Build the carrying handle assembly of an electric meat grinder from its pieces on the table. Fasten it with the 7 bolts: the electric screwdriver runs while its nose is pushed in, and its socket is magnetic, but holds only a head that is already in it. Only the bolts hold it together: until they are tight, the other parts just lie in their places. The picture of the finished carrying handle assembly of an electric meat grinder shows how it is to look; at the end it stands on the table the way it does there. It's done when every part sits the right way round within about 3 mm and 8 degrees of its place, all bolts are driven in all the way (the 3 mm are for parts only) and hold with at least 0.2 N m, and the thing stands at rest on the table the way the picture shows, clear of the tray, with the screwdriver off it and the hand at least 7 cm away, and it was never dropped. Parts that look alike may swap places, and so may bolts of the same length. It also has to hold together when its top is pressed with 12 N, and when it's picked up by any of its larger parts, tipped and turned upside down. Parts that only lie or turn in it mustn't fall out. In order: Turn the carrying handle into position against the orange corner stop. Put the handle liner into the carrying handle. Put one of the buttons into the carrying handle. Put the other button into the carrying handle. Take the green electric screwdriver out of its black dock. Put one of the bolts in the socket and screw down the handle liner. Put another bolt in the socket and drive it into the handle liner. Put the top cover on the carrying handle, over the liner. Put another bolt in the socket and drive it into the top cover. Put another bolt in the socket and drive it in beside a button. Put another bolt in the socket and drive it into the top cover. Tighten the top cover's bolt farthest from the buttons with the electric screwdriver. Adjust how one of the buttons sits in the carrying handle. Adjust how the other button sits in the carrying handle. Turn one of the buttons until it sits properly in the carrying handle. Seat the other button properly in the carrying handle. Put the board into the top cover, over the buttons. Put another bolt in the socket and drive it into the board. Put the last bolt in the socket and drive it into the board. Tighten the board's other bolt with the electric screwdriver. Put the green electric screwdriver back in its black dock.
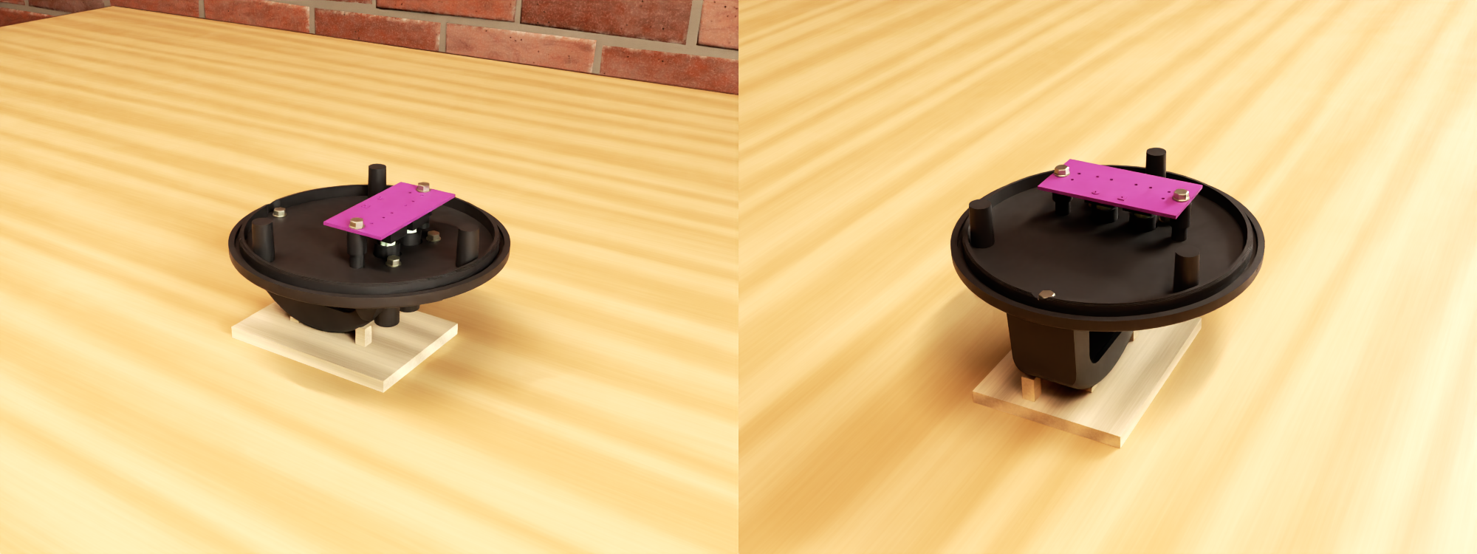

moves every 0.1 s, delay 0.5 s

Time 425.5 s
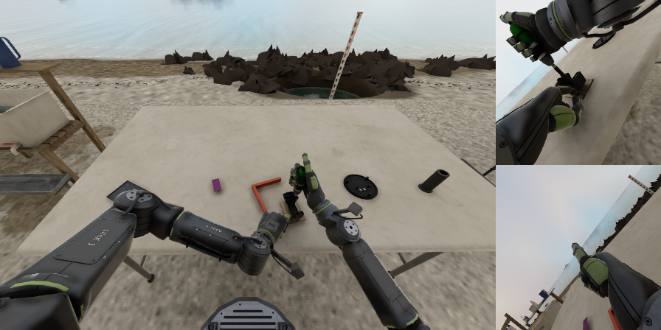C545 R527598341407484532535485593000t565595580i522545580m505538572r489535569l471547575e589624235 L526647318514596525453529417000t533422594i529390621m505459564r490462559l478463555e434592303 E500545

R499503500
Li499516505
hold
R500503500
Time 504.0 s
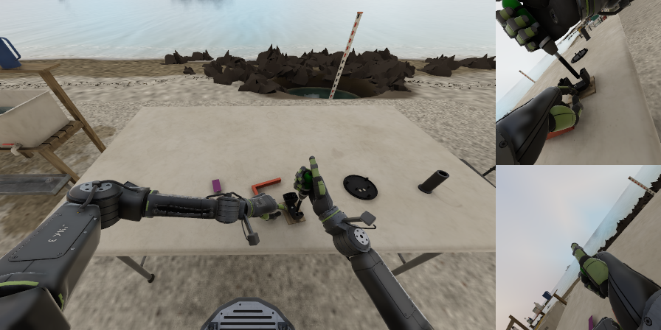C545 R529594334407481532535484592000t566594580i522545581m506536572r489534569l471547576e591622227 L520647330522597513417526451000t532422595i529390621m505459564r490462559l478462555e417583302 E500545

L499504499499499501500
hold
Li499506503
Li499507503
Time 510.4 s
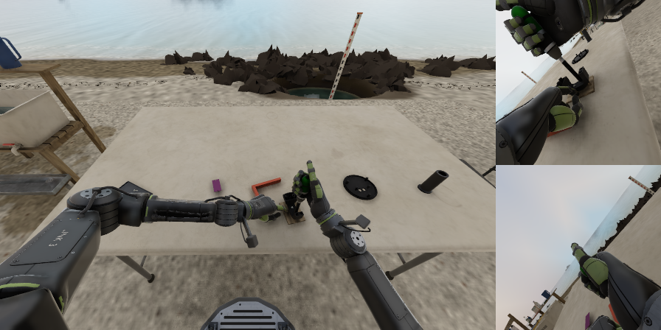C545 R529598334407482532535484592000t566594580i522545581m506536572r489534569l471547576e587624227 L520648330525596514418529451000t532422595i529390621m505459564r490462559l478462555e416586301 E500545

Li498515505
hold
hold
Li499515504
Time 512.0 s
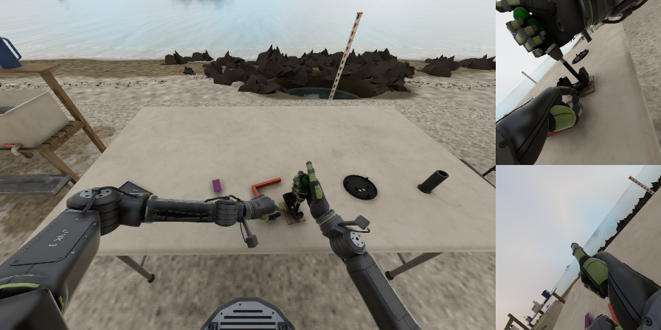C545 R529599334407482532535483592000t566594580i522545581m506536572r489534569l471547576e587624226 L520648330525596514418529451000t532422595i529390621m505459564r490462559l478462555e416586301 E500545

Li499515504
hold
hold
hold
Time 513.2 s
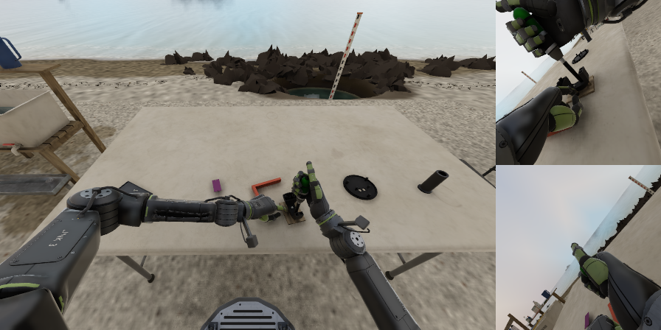C545 R529599334407482532535484592000t566594580i522545581m506536572r489534569l471547576e587624226 L520648330525596514418529451000t532422595i529390622m505459564r490462559l478462555e416586301 E500545

hold
hold
hold
Li499514503
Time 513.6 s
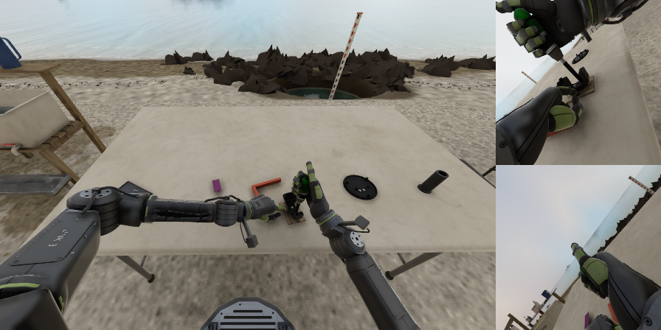C545 R529599334407482532535484592000t566594580i522545581m506536572r489534569l471547576e586625226 L520648330525596514418529451000t532422595i529390622m505459564r490462559l478462555e416586301 E500545

R500502500
hold
hold
R500502501
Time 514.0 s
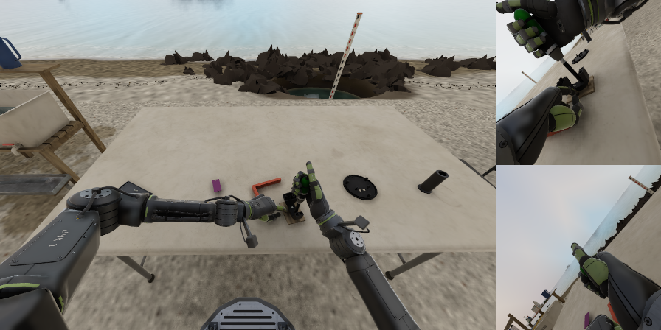C545 R529599334407482532535484592000t566594580i522545581m506536572r489534569l471547576e587625226 L520648330525596514418529451000t532422595i529390622m505459564r490462559l478462555e416586301 E500545

Rm499501499r500501499
hold
hold
Rr500501498 Li499515504
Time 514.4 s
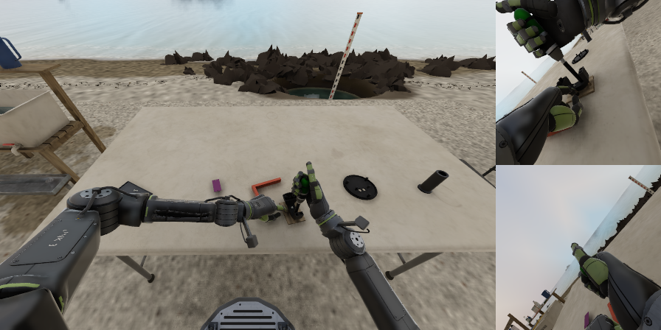C545 R529600334407482531534483592000t566595580i522544581m506536570r489533568l471547575e587625226 L520648330525596514418529451000t532422595i529390621m505459564r490462559l478462555e416586301 E500545

hold
hold
hold
Li498515505
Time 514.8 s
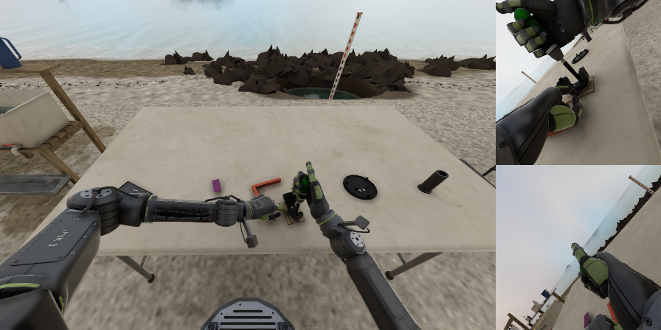C545 R529600334407482532534484592000t566595580i522545581m505536571r489533568l471547575e587624226 L520648330525596514418529451000t532422595i529390621m505459564r490462559l478462555e416586301 E500545

hold
Li498514505
hold
Li499514504
Li499513504
hold
Li499513503
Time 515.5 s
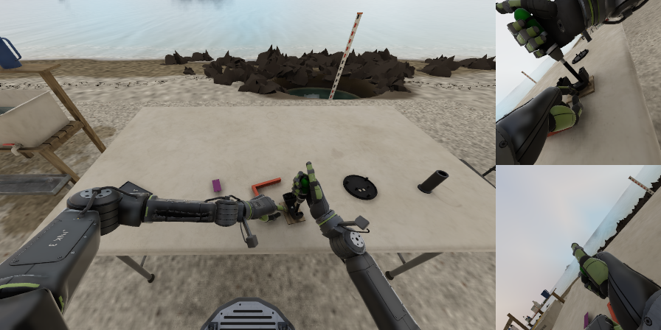C545 R529600334407482532535483592000t566595580i522545581m505536571r489533568l471547575e587624226 L520648330525596514418529451000t532422595i529390622m505459564r490462559l478462555e416586301 E500545

Li499512503
hold
Li499514504
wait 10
Li498514503
hold
hold
Li498515504
Li499514504
hold
hold
Li498516505
hold
hold
Li499515504
hold
hold
R499500500
R499498500 Li499514504
R499495500
R499492500
R499488500
R498485500
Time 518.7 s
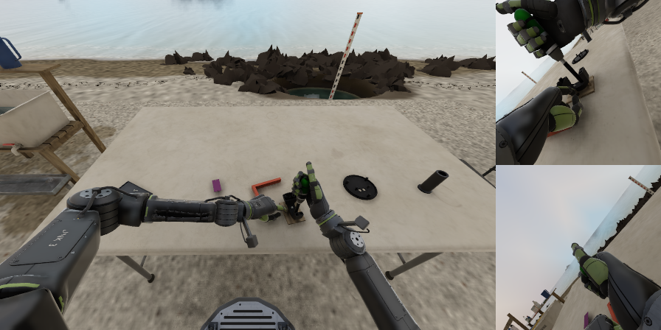C545 R529599334407482532535484592000t566595580i522545581m505536571r489533568l471547575e587624226 L520648330525596514418529451000t532422595i529391622m505459564r490462559l478462555e416586301 E500545

R499481499
R500477499 Li498514504
R503476501501501500500 L497507498
R508478504500503500500 L497506498
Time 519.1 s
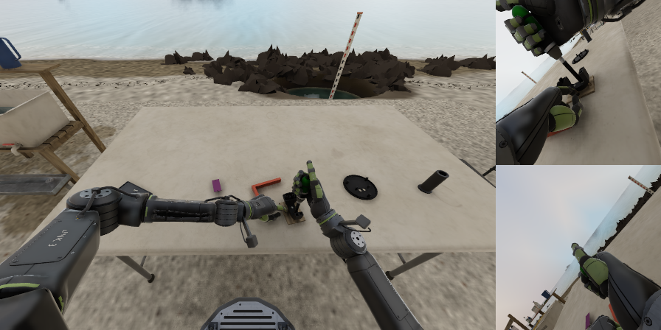C545 R529597334407481532535484592000t566595580i522545581m505536571r489533568l471547575e589624227 L520648330525596514418529451000t532422595i529391622m505459564r490462559l478462555e416586301 E500545

R520483510500507499500 L498503499i499513504
R531487515500510499500 L499498499
R538489518500512500500 L500488499
R539489518500513500500 L500477499e501477511
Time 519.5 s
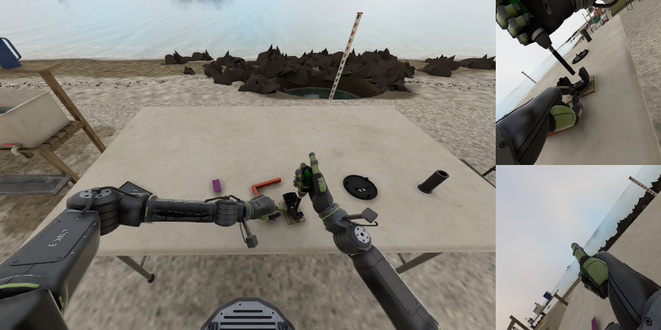C545 R529588334407480532535484592000t566595580i522545581m505536571r489533568l471547575e597619231 L520648330525596514418529451000t532422595i529391621m505459564r490462559l478462555e416586301 E500545

R538488518500514499500e509492504 L499464499i499502500
R538488518500514499500e509492505 L497456499i501491497
R538488517500514500500 L489459499i501488496
R538489517500514500500 L481468500i501490497
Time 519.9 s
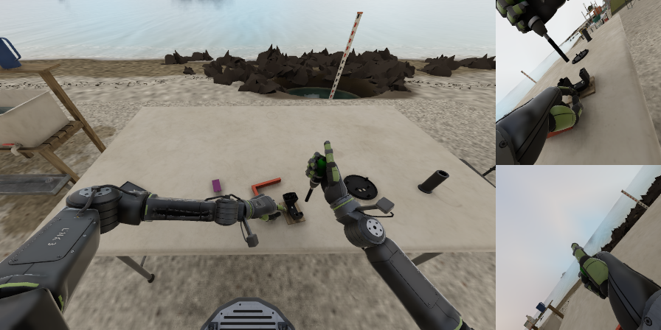C545 R541582341412481544547484587000t566595580i522545581m505536571r489533568l471547575e605614234 L520646330524596513418527450000t532422595i528399624m505459564r490462559l478462555e416584302 E500545

R538488518500514500500 L481480500
R538488519500514499500 L487489499
R538488518500514499500 L494496498
R536487517500513500500
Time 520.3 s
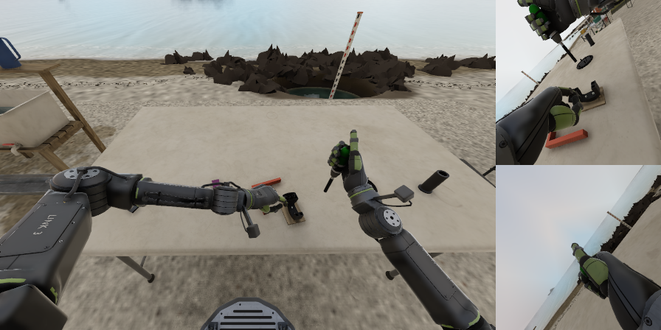C545 R559578350423481561564484575000t566595580i522545581m505536571r489533568l471547575e608611235 L518630330523596513417526450000t532422595i528395623m505459564r490462559l478462555e413570305 E500545

R528490513500510500500
R517494508500506500500
R507496503500503500500
hold
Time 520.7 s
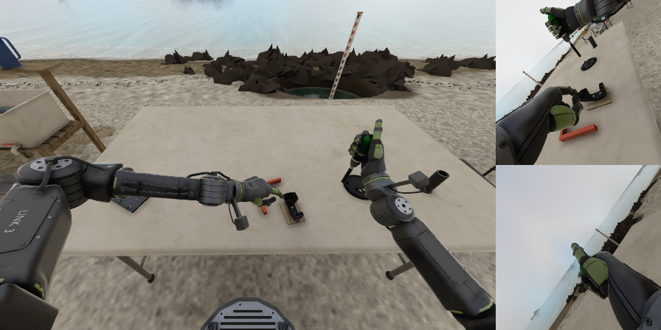C545 R577573359437481575578483561000t566595580i522545581m505536571r489533568l471547575e613607240 L513624330523596513417526451000t532422595i529390621m505459564r490462559l478462555e408565304 E500545

R499498499499501499500
hold
L499499500
hold
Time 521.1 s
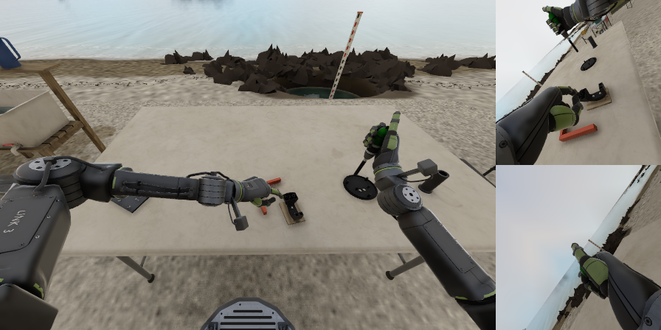C545 R586571363445480581584484553000t566595580i522545581m505536571r489533568l471547575e614605243 L512624330523597513417526451000t532422595i529390621m505459564r490462559l478462555e407565303 E500545

hold
hold
hold
hold
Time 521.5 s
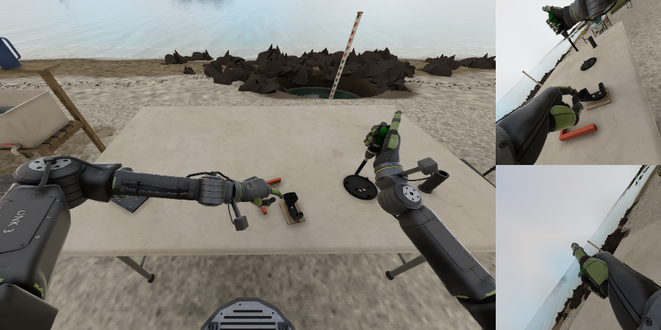C545 R586571363446481582584484552000t566595580i522545581m505536571r489533568l471547575e614604243 L512624330523597513417526450000t532422595i529390621m505459564r490462559l478462555e408565303 E500545

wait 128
B500497500
B501492500
B502485500
B503478500
B504471500
B505465500
B506460501
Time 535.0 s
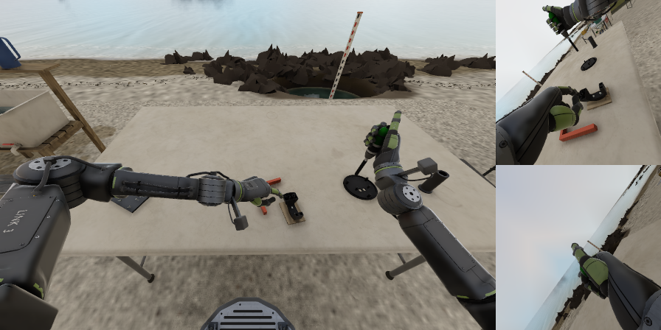C545 R586570363446481582584484552000t566595580i522545581m505536571r489533568l471547575e616604243 L513624330523596513417526450000t532422595i529390621m505459564r490462559l478462555e409565304 E500545

B507456501
B507451500
B507446500
B508442500
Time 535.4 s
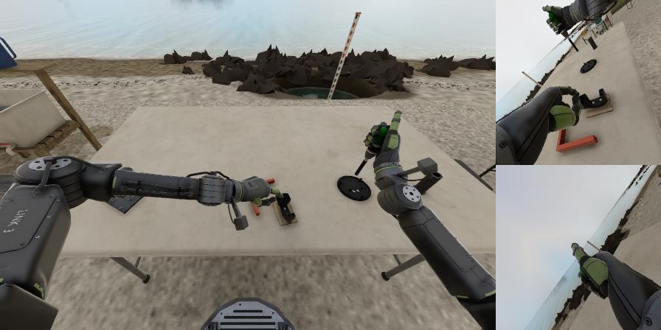C545 R589571363447481582584484551000t566595580i522545581m505536571r489533568l471547575e619604243 L515624330523596513417526451000t532422595i529390621m505459564r490462559l478462555e413565305 E500545

B508440501
B509438501
B509436501
L499499499 B509435500
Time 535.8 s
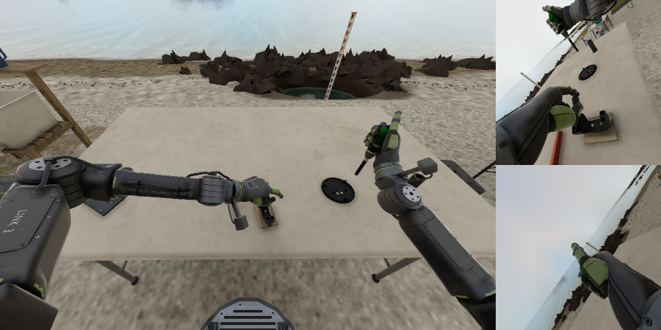C546 R591572361446481582584484551000t566595580i522545581m505536571r489533568l471547575e622605241 L518625328523597513417526451000t532422595i529390621m505459564r490462559l478462555e416566303 E500545

B509435500
R499498498 B509435500
B509437500
B509438501
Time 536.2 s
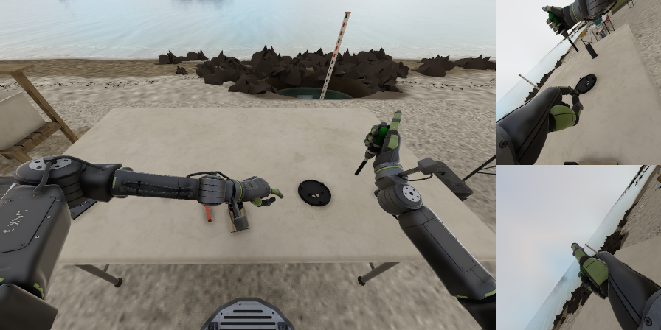C545 R591573363445481582584484552000t566595580i522545581m505536571r489533568l471547575e624606243 L518626329523597513417526450000t532422595i529390621m505459564r490462559l478462555e417567303 E500545

B508441501
B508444500
B507447500
B507451501
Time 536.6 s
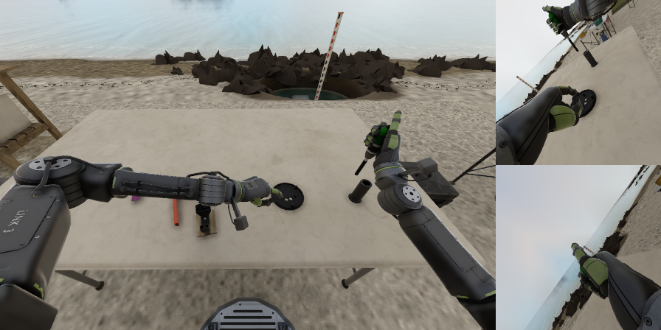C545 R592572365446481582584484552000t566595580i522545581m505536571r489533568l471547575e624605245 L519626332523597513417526451000t532422595i529390621m505459564r490462559l478462555e417566306 E500545

B506457501
B505462500
B504468500
B504474500
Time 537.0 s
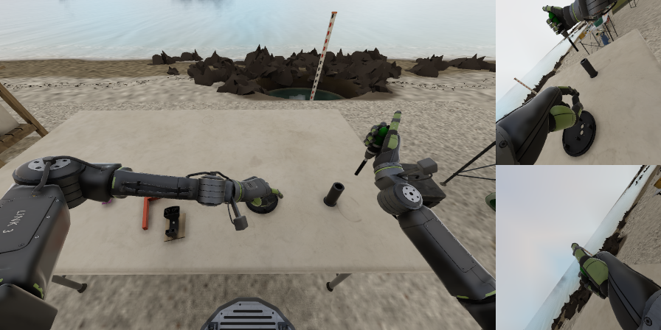C545 R594573361446481582584484552000t566595580i522545581m505536571r489533568l471547575e625606242 L521626328523597513417526451000t532422595i529390621m505459564r490462559l478462555e418567303 E500545

B503480500
B502486500
B501493500
hold
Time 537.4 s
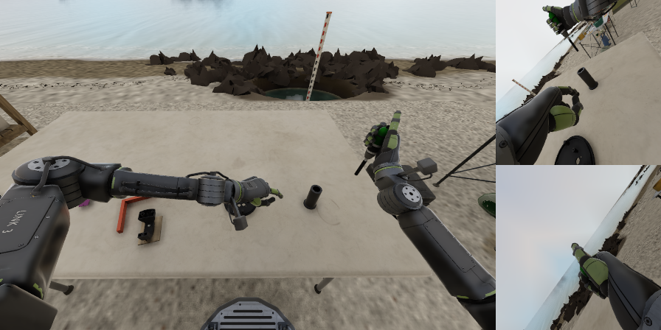C545 R588572364445481582584484552000t566595580i522545581m505536571r489533568l471547575e618605244 L514626331522597513417526450000t532422595i529390621m505459564r490462559l478462555e411566304 E500545

hold
hold
hold
hold
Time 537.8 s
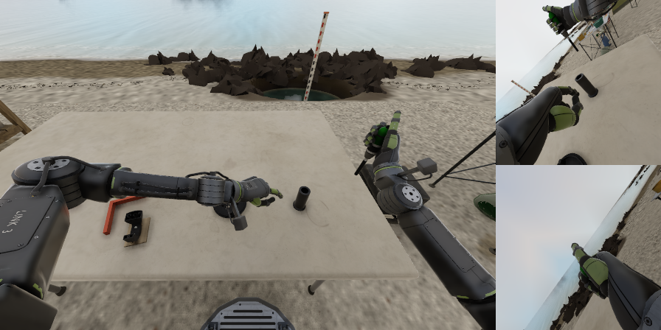C545 R587570364446481582584484552000t566595580i522545581m505536571r489533568l471547575e615603244 L514623331522597513417526451000t532422595i529390621m505459564r490462559l478462555e409564305 E500545

hold
hold
hold
hold
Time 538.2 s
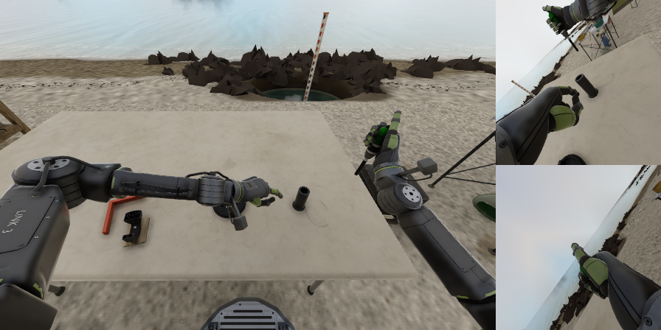C545 R587569364446481582584484552000t566595580i522545581m505536571r489533568l471547575e615603244 L513623331523597513417526451000t532422595i529390621m505459564r490462559l478462555e409564305 E500545

hold
hold
hold
hold
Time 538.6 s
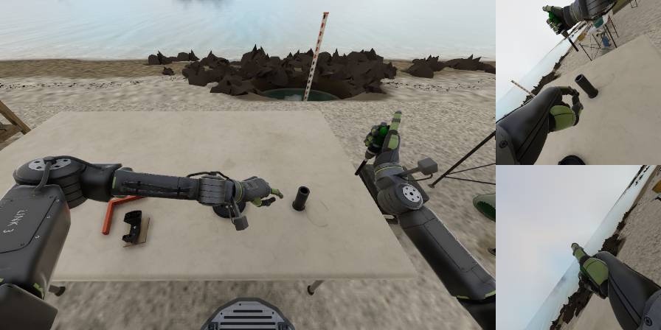C545 R587569364446481582584484552000t566595580i522545581m505536571r489533568l471547575e615603244 L513623331523597513417526451000t532422595i529390621m505459564r490462559l478462555e408564305 E500545

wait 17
Lt500508509i498500500m500500501
Lt497530525i493502502m500499504r500500501
Lt489567531i491503502m501499506r500499504l500500502
Lt487576520i492504502m501498508r500498506l501499504
Lt487556505i493503501m501498507r500498506
Lt491532495m500498504l500499503
hold
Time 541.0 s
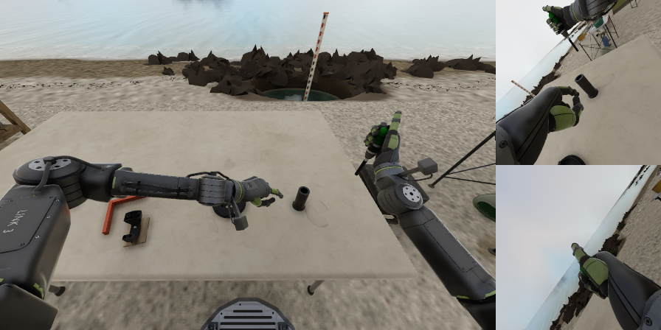C545 R587569364446481582584484552000t566595580i522545581m505536571r489533568l471547575e615603244 L514623331523597513417526451000t532431605i526390622m505459565r490462559l478462555e409564305 E500545

Lt498507498l500500501
hold
hold
hold
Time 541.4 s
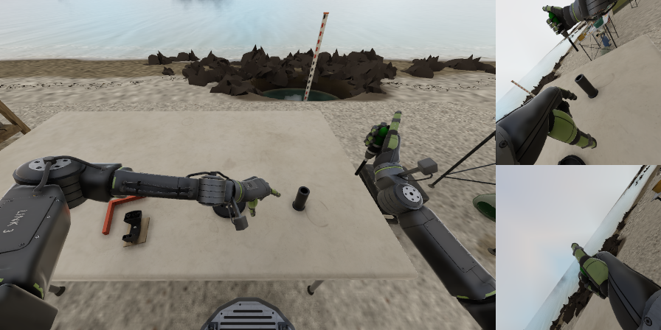C545 R587569364446481582584484552000t566595580i522545581m505536571r489533568l471547575e615603244 L514623331523597513417526451065t517505625i516394624m506457574r490460566l479461559e409564305 E500545

L499498499500499500500t500486502i500509502
L498495500500497500500t500484501i500512502
L496494500500492500500t500486499i500513501
L493496500500484500500t500491493i500511493
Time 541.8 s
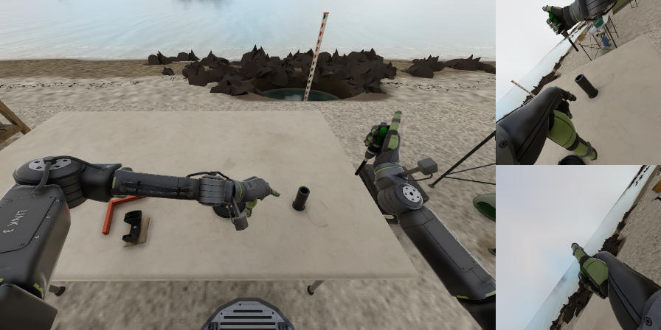C545 R587569364446481582584484552000t566595580i522545581m505536571r489533568l471547575e615603244 L514623331523597513417526451072t515513623i516394624m506457574r490460566l479461560e409564305 E500545

L491498500500476501500t500489486i499511488
L489500502500471501500t500490484i500512483e511522500
L489502502500468500500t501489488i501510488
L489504502499468500500t501488494i501510494
L488504502499468501500i501510499e526518504
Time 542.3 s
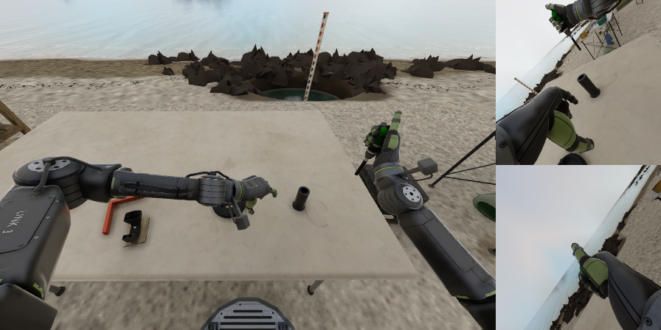C545 R587569364446481582584484552000t566595580i522545581m505536571r489533568l471547575e615603244 L513621331521597515421526444048t515496624i516408626m506457574r490460566l479461560e408567304 E500545

L487504502499467501500t501490500i501512500
L488504502500467501500i501505500
L489505501499468501500i501505500e532516503
L489503502499468501500i500501500
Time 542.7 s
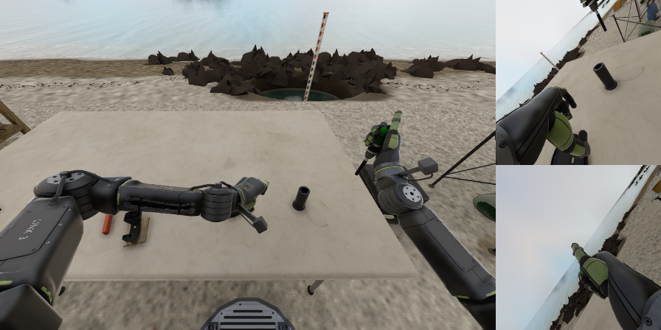C545 R587569364446481582584484552000t566595580i522545581m505536571r489533568l471547575e615603244 L508622333513597521453525416027t516482607i516424608m506457574r490460566l479461560e414577304 E500545

L489503502499469501500t500501498i501507497m500500499r500500499l500500499e530512501
L490504502499469500500t500494496i502512494m500500497r500500497l501500497e530482514
L490504503499469500500t501489495i503514493m500500497e532448526
L488502505500468501500t501491497i501508497m500500497r500500497l501499497e533442524
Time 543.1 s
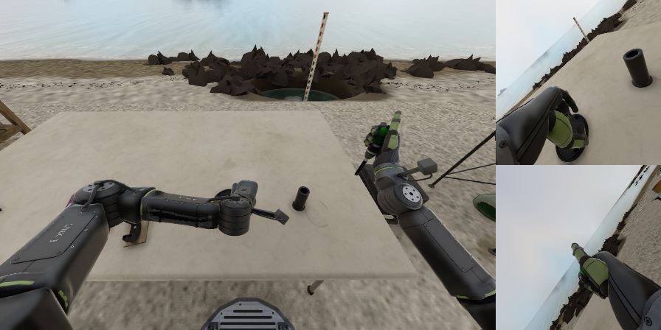C545 R587570364446481582584484551000t566595580i522545581m505536571r489533568l471547575e615603244 L502625334502597523497523403010t517471607i518435608m506457574r490460566l479461560e426584305 E500545

L486502505499467501500t500503503i498491505m500500502r500500502l500500502e531457514
L487503503499467500500r500500502e526471507
L487503503499468499500l500500503e522480503
L487504504499469499500m500500502r500500501e517488501
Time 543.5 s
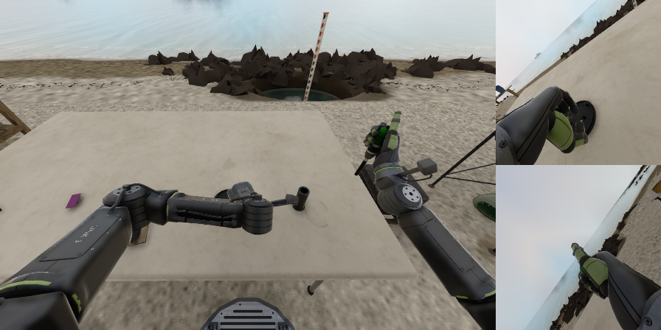C545 R587570364446481582584484551000t566595580i522545581m505536571r489533568l471547575e615603244 L498627335492598519541521411002t517467604i519444604m506457572r490460564l479461558e438577311 E500545

L488505504499471499500m500500501e514495500
L490506503499476499500e510500499
L493506501500484500500
L496505500500492500500
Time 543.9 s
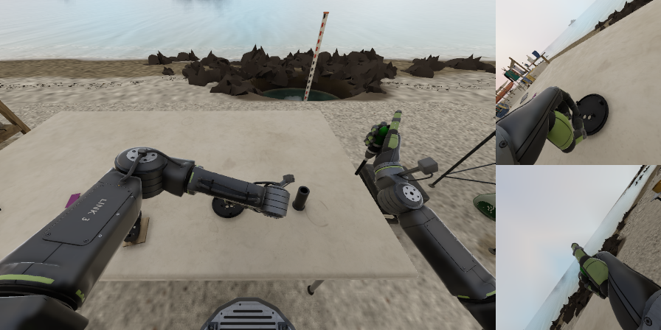C544 R585571364445481581584484552000t566595580i522545581m505536571r489533568l471547575e614605244 L491630336483598513578521441004t518467606i518439607m506457573r490460565l479461559e447565313 E500545

L498503499
L499500499
L499499499500500500500
hold
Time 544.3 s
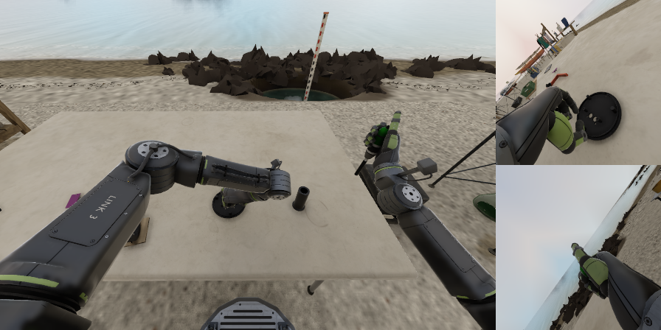C545 R587569364446481582584484551000t566595580i522545581m505536571r489533568l471547575e614602244 L488631339481598505595519475005t518468606i518438608m506457574r490460566l479461560e452563314 E500545

hold
hold
hold
hold
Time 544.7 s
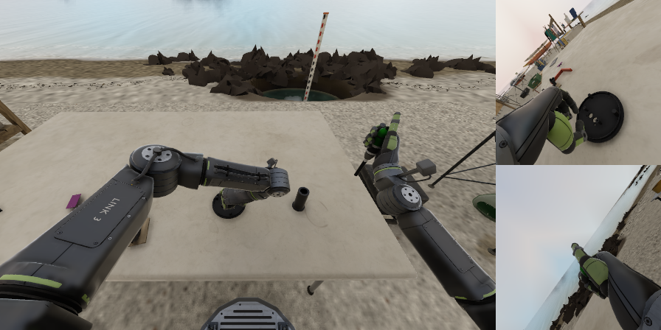C545 R587570364446481582584484552000t566595580i522545581m505536571r489533568l471547575e614603243 L487633339481598504596519479005t518468606i518438608m506457574r490460566l479461560e453564314 E500545

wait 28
L499500500
L501503504
L503508508e507510498
L504513511500499500500e510517496
L504517512e511521494
L503517509501500500500e509520493
L500515503e505519494
L499510500
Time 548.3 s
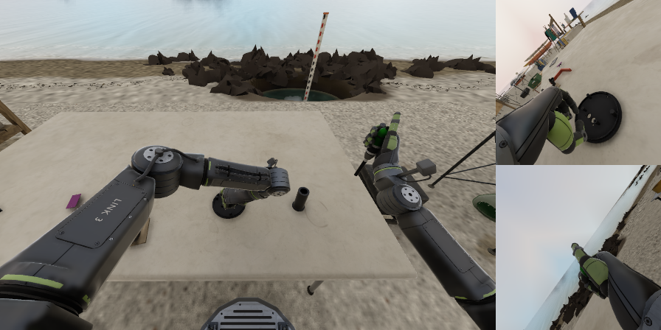C545 R587570364446481582584484551000t566595580i522545581m505536571r489533568l471547575e615603244 L488635341481598504596519479005t518468606i518438608m506457574r490460566l479461560e454566314 E500545

L499505499e500510497
L499501499
hold
L499499499
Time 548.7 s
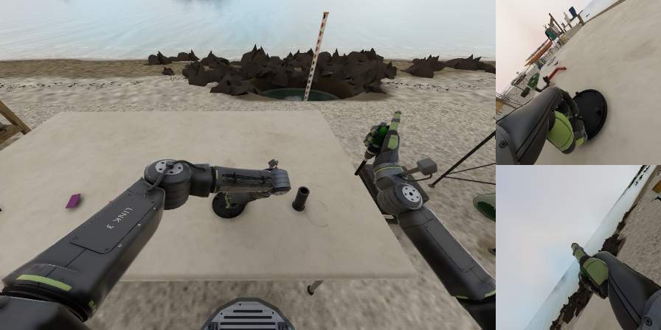C544 R585572364445481581584484552000t566595580i522545581m505536571r489533568l471547575e614605244 L488644343480598503596520481005t518468606i518438608m506457574r490460566l479461560e456576310 E500545

hold
hold
hold
hold
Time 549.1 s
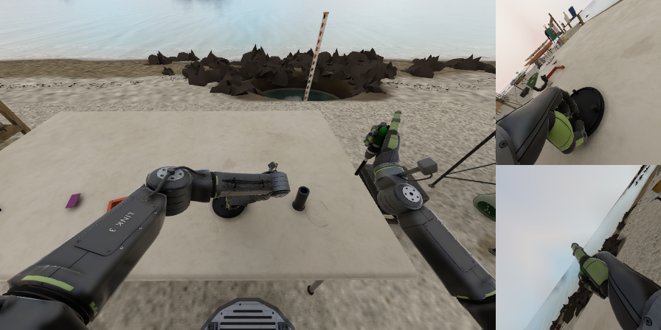C545 R587569364446481582584484552000t566595580i522545581m505536571r489533568l471547575e615603244 L489643344481598504596520480005t518468606i518438608m506457574r490460566l479461560e457576310 E500545

hold
hold
hold
Lt500501500
hold
Lt500501501
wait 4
Lt500495500i501505500
hold
Li500505500
Li500505500
Lt500503499i500505500
Lt500501499i500502499
Lt501498497i501502497m500500497r500499498l500500498
Lt501495497i501503496r500500497
